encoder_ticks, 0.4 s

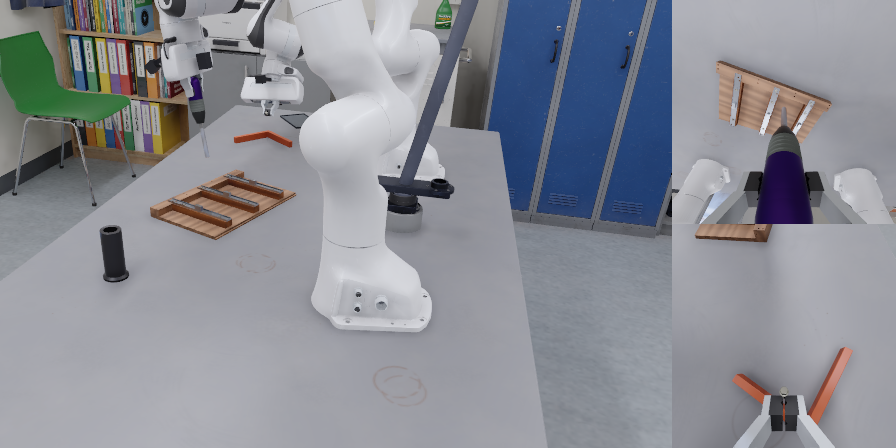R joints -32 16 5 138 41 53 40, 469 -479 98, 0 61 -79, 99 -14 -10, 2. L joints 22 23 20 97 -3 73 43, 523 -43 262, -21 7 -98, -1 -100 -7, 35. Camera -71 1325 632, 15 -89 -44, -98 -19 5
1688,2227,2103,3618,2513,2653,2505,2,2301,2310,2278,3155,2013,2875,2535,35

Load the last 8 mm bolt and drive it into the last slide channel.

1706,2211,2169,3654,2659,2735,2446,0,2327,2194,2298,3220,2007,2820,2588,0
